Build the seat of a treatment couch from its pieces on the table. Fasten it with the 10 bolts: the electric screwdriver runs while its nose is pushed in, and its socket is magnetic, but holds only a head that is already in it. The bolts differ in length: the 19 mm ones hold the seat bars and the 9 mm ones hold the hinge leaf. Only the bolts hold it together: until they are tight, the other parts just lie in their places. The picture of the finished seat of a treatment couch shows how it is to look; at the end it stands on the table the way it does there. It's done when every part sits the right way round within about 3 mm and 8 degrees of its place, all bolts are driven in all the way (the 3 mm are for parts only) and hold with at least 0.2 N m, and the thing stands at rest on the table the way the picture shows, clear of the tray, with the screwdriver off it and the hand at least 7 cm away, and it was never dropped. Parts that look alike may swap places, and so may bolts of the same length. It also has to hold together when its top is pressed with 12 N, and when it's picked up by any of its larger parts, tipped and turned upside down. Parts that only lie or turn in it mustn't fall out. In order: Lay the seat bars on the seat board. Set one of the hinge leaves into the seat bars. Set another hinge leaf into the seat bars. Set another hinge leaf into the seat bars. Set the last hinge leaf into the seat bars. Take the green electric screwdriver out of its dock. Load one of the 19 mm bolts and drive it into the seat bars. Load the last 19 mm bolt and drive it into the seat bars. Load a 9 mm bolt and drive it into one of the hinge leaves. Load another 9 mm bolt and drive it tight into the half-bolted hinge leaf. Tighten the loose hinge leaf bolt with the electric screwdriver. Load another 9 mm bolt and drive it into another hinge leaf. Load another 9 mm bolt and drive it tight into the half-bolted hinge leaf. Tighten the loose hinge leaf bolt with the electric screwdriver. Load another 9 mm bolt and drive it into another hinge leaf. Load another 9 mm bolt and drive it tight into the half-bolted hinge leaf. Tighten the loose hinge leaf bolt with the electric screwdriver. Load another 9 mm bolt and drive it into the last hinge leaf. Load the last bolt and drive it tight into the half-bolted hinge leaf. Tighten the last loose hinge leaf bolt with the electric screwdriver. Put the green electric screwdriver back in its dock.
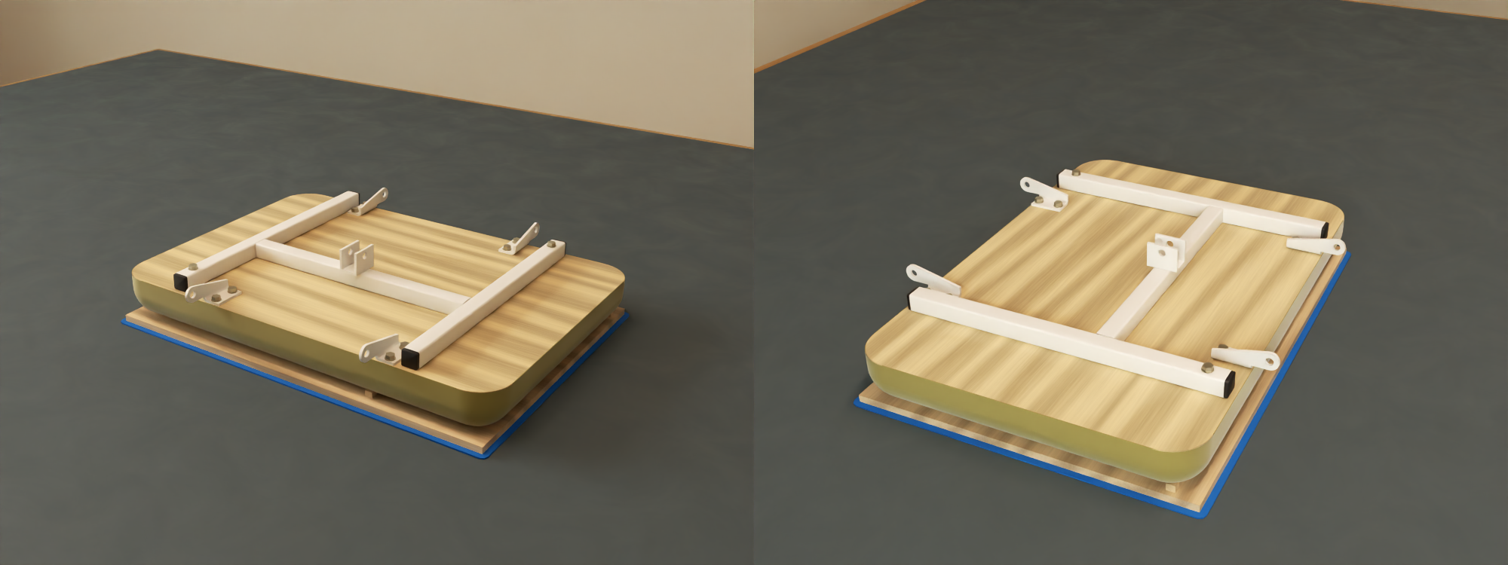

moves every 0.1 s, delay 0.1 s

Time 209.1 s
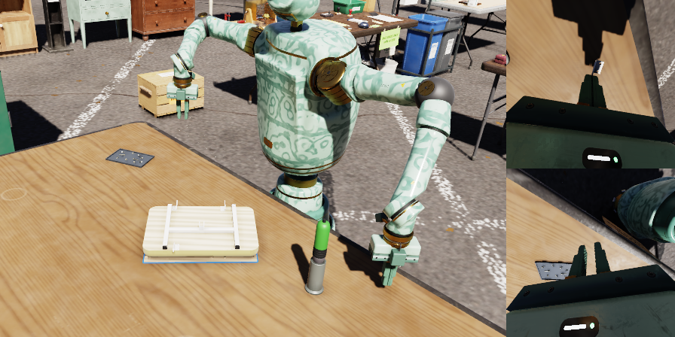C528 R446680693500600501600500494015e460606761 L597702494500600499600500498001e618593536

L473475523498499500500
L469488533498499500500
L467496538
L467499540499499501500e496494500
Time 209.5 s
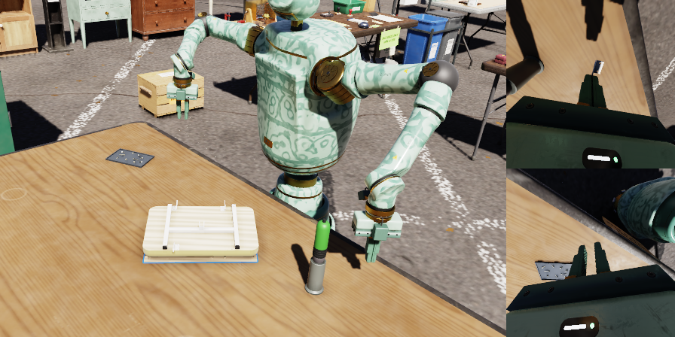C528 R446681693500600501600500494015e460605761 L586692504500600496600499500001e619583541

L467500541498499501500
L466500539498499501500
L463501535498499501500e494511491
L459501529
